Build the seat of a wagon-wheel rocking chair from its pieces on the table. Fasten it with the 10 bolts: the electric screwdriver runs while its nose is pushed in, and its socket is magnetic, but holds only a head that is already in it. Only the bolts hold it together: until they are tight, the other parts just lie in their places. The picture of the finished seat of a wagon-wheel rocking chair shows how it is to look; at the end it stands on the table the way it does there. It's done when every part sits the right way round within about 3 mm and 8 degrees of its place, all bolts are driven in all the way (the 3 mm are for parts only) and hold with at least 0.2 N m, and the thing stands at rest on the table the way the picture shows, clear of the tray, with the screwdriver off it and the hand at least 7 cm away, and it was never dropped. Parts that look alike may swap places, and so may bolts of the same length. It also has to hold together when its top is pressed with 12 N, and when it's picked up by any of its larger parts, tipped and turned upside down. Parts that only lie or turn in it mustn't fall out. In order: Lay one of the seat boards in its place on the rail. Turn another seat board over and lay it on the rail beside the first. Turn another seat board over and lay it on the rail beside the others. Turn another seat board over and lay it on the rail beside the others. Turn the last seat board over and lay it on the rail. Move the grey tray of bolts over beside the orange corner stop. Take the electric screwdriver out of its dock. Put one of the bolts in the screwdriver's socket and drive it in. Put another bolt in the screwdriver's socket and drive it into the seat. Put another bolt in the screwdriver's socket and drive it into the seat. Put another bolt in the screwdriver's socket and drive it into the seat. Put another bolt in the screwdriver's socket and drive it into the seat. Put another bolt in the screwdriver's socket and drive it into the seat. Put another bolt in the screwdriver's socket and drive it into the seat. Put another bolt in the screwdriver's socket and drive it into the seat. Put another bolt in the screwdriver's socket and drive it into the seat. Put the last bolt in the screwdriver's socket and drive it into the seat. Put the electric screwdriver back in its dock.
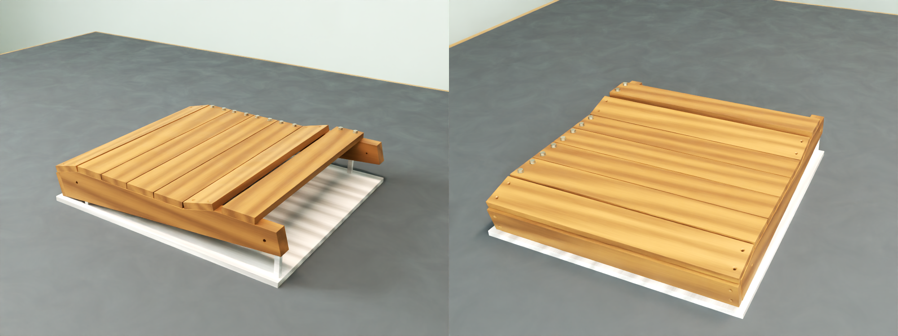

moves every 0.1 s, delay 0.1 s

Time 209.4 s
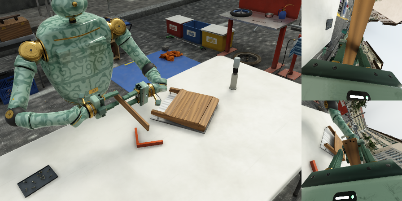C535 R452663495579497561510402483056e338667472 L459665486423501436512402484038e487679591

R494500496
R488500491498500500500
R483500486497500500500e486499501 L500499501
R477503481493500500500e482499503 L502500502498500497500
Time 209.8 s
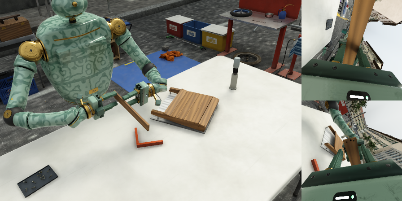C535 R449663493579498561510402484056e335666472 L459665486423501436512402484038e487679591

R472507478487499500540 L504501504496501494500
R469512475480498500540 L506503508493501488500
R467516473475497500540 L509505511489501480500
R466521472471495500522 L512508514484503471500
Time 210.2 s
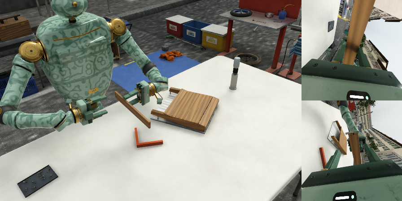C535 R437666484579510561510401503088e325663471 L461666488423504436502400491038e488678592

R464524471469493501500 L513510516480506465500
R463525470468490502500 L514511517478508462500
R463525470468488502500 L514511517477511461500
R462525470470487503500 L514512518478514461500e505497505
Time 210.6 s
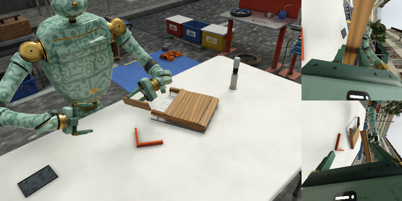C535 R421676471572539557509413548110e316654470 L467670494425523438455413522038e491677596

R462525469471486504500 L515511518479515462500
R461525468471484504500 L515511518480518463500
R461524469472482505500 L514511518481520463500
R460524469473481506500 L515511518481523464500
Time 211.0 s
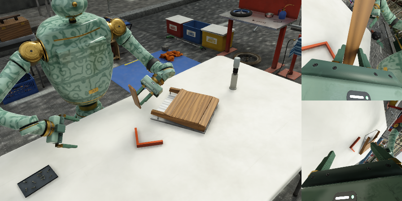C535 R404687458559566547499442582110e310648470 L474675502430544443429463560038e494675599

R461524468475480507500 L515511518482525465500e504497502
R460524467476478509500 L516511518484527466500
R460523467477477510500 L516511518485529467500
R461522467478477510500 L516510518486531468500
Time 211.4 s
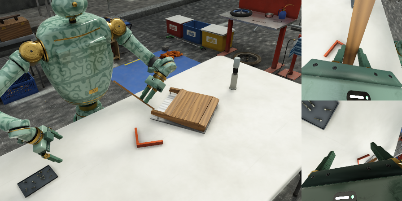C535 R387698445538586533476475594110e307646470 L480680510440564452453519586038e496673601

R462522468480477511500 L516511518488532469500e502497501
R465523470482478512500 L516511519489534471500
R470524474485479512500 L516510519491536472500
R477522481489483511500 L516510519493538473500e503497501
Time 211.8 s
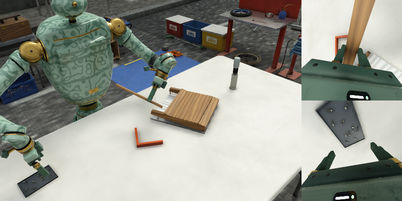C535 R370708432514598515447495584110e307646471 L488685518453580464514547587038e498671602

R485519488492488508500 L516510519494539475500
R492515494495493505500 L516510519496540477500
R497509499497497502500 L516510519498540478500
R499505500 L516509518500541480500e509490507
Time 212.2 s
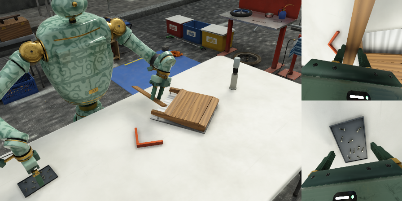C535 R363716426500600505432497573110e308649471 L496690527470593478575538554038e499670603

L516509518502542481500e513485510
L515510517503542484500e510488508
L512513514504539486500e507492506
L508514510505532489500
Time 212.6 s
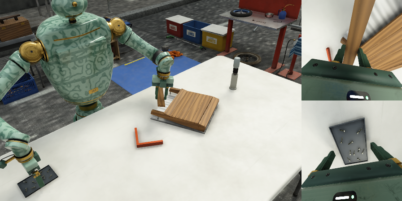C535 R362717426500600504431497573110e308649471 L503695534488599493599511496038e503666606

L505513507505524493500
L502510504503515496500
L501508502501507498500
L500504501500503499500
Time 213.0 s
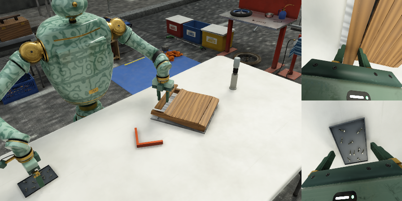C535 R362717426500600503431497573110e308649471 L506700537499600501591501459038e502667606

hold
hold
L500499500
hold
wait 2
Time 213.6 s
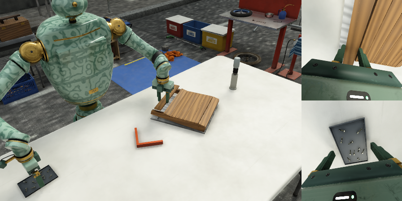C535 R362717426500600503431497573110e308649471 L506701537500600501590500456038e502668606

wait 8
L500501501
L501503503
L502506505501500500500
L502507506
L502507505
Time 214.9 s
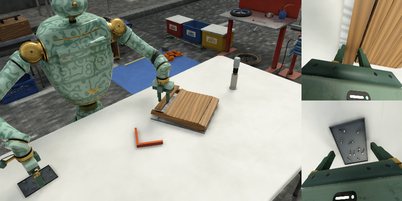C535 R362717426500600503431497573110e308649471 L507703539500600502590501456038e501668607

L501506503500499499500
L500505501
L500504500
L500502500
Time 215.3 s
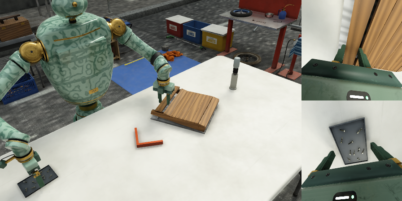C535 R362717426500600503431497573110e308649471 L507706540501600502590500457038e499670608

hold
L500500501
hold
hold
hold
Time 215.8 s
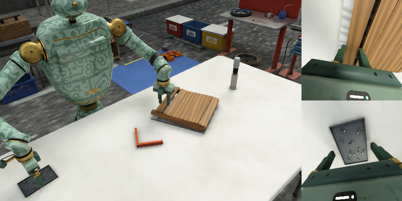C535 R362717426500600503431497573110e308649471 L507707540501600502590500457038e499671609

hold
hold
L499499500500501500500
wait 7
L500500501
hold
L500500500
L500500500
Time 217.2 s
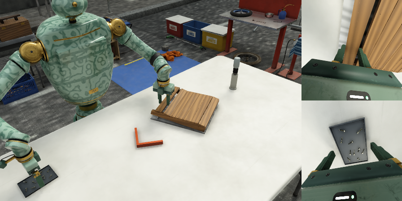C535 R362717426500600503431497573110e308649471 L507707540501600502590500456038e499671609

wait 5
L500500501500500501515
L500500501500500501504
hold
hold
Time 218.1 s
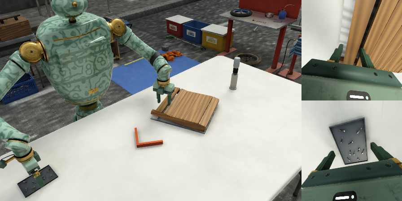C535 R362717426500600503431497573110e308649471 L507707540500600502590501456043e499671609

L500499500500500500504
L500499500
hold
hold
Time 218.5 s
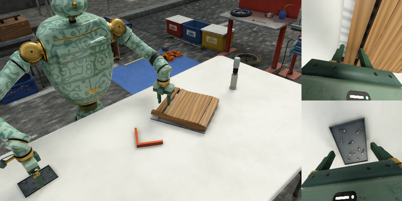C535 R362717426500600503431497573110e308649471 L507707540500600502590501456045e499671609

hold
L500498500
L501494500
L501487501
L500480503
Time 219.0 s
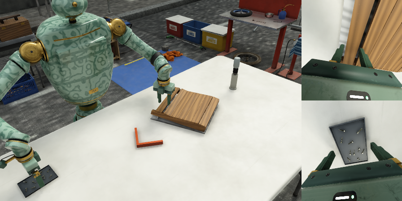C535 R362717426500600503431497573110e308649471 L508705540500600502590501456046e500670609

L501470504
L502463505
L503462507
L503466508e514474505
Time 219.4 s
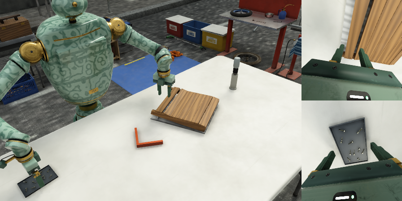C535 R362717426500600503431497573110e308649471 L508692542501600502590500456046e507660610

L502474506
L501483504
L500491502
hold
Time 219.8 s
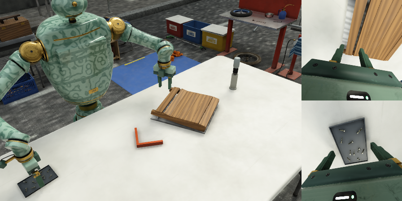C535 R362717426500600503431497573110e308649471 L509682544500600502590500456046e512651612

hold
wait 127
R500500501
R499502501
R499505500
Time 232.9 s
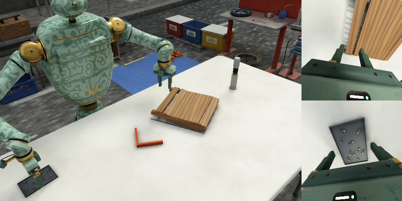C535 R363718426500600503431497573110e308649471 L509682544500600502590501456046e512650612

R499508500
R499509501
R500508501
R500505501
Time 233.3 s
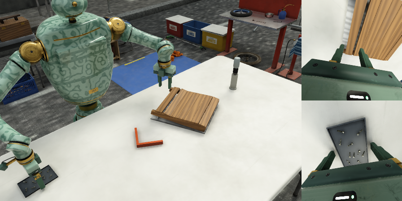C535 R362721426500600504431497573110e309650472 L509682544500600502590501456046e512650612

R499503500
R499502500
hold
hold
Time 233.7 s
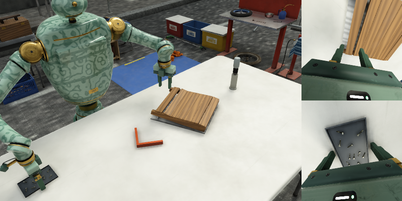C535 R362723426500600504431497573110e309651472 L509682544500600502590501456046e512650612

R500499501500500500490
hold
hold
hold
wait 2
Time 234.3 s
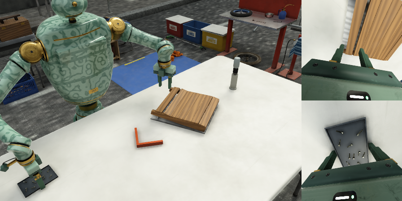C535 R362723426500600504431497573100e309651472 L509682544500600502590501456046e512650612

R500499500500500500460
R500499500500500500460
R500499500500500500490
R500499500500500500490
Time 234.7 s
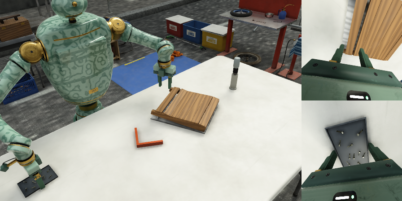C535 R362723426500600504431497573095e309651472 L509682544500600502590501456046e512650612

R500499500500500500490
hold
hold
R500496500
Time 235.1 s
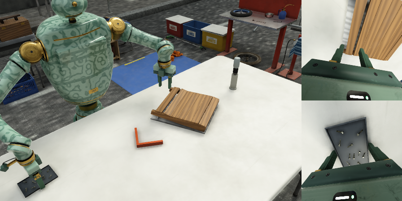C535 R362723426500600504431497573096e309651472 L509682544500600502590501456046e512650612

R501492500
R504485503 L500499501
R508481508
R514480514
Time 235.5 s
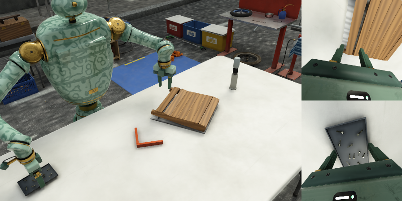C535 R363719427500600504431497573096e309650472 L509681544500600502590501456046e512650612

R520484519
R526490524
R530494529
R531495529
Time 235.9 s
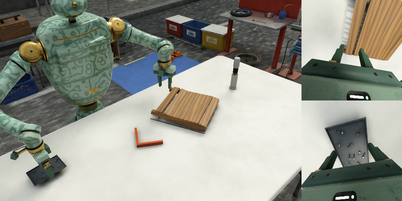C535 R373715436499600503432497573096e310650471 L509681544500600502590501456046e512650612

R531496530
R531496530
R532496529
R531496529
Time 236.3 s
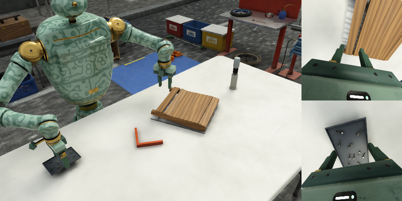C535 R387714448499600503432497573096e317654469 L509681544500600502590501456046e512650612

R530496529
R531496530
R531497530
R531496529
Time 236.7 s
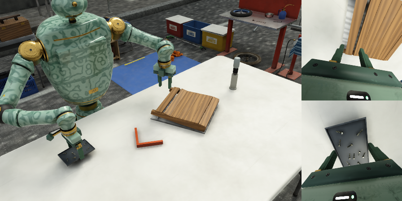C535 R401714460499600503432497573096e328659468 L509681544500600502590501456046e512650612

R531496529
R531495529e532511504
R531495530
R531496531
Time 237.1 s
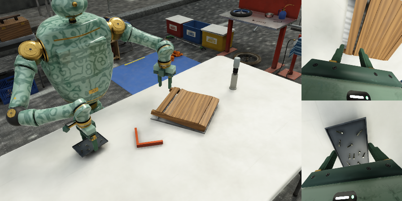C535 R415714472499600503431497573096e341664469 L509682544500600502590501456046e512650612

R531497530
R530497530
R529497529
R526500526
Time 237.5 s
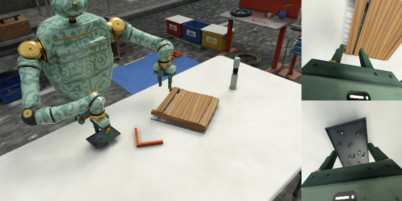C535 R429714485499600503431497573096e357666471 L509682544500600502590501456046e512650612

R521504521
R514507515
R509508510
R504506505
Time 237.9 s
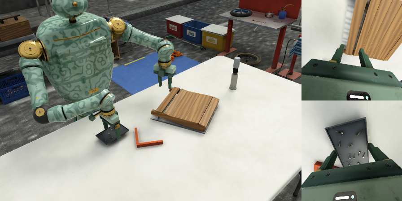C535 R438717493499600503431497573096e367668476 L509682544500600502590501456046e512650612

R500503501
R499500500e498504504
R499498500
hold
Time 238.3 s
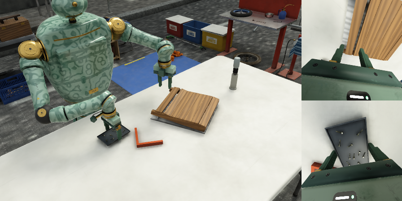C535 R439720494499600504431497573096e368670478 L509681544500600502590501456046e512650612

hold
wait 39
R500498500 L499497501500499500500
R499501500 L500494501
R499502501 L502489503500495500500e506486504
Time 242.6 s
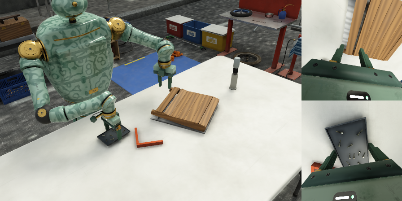C535 R439720494499600503431497573096e368671479 L509681544500600502590501457046e512650612

R499502501 L505485506500488500524
R500500501 L510483512500478500500
R500499500 L516483519500469500500
R500499500 L523485526500461500500
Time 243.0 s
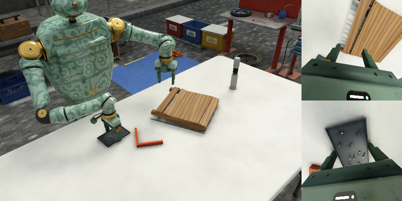C535 R438722494499600504431497573096e368672480 L512676547500600502597501475070e515643615

L528489532500455500500
L531491535500452499500
R500497501500500501514 L532491535500452500500
R500500501 L532491534500452500500
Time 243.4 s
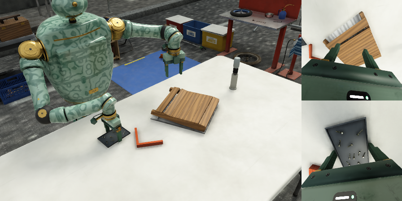C535 R439723494500600503431497573096e367672480 L524671559499600502592501540070e515633629

L532492535500452500500
L531492535501452500500
L531491535501452499500
R499498500 L531492535501452499500
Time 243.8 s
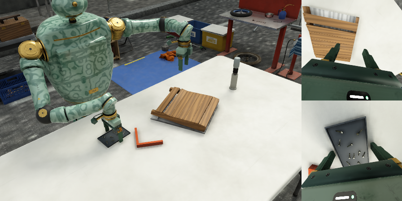C535 R439723494499600503431497573110e368672480 L538667574497600500540501592070e512624640

R499495500 L531492535500451500500
R499489500 L531492534500452500500
R499483500 L532492535501452499500
R499477500 L531492535501452499500
